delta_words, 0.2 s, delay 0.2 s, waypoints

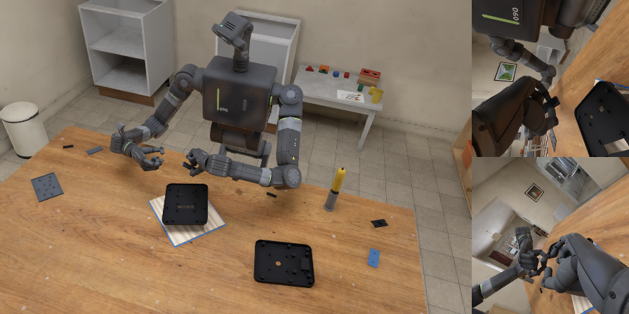R -211 907 1051, 100 -4 7, 7 2 -100, 15, tips 17 26 107, 17 69 108, 6 43 74, -10 40 66, -21 39 60. L -112 944 1031, -64 76 13, 2 18 -98, 6, tips 18 -32 106, 18 -61 108, 7 -45 63, -10 -43 56, -22 -42 51. Base. Camera 1126, 5 65 76, 100 -7 0

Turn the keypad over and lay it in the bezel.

R left 15 up 15 tipnear 7 ccw 6 tipleft 16 open 1t501500500i500500500m500500500r500500500l500500500 L down 20 near 4 tipnear 2 tipright 9 close 6t500498498i501506497m500500500r500500500l501500501 B500500500
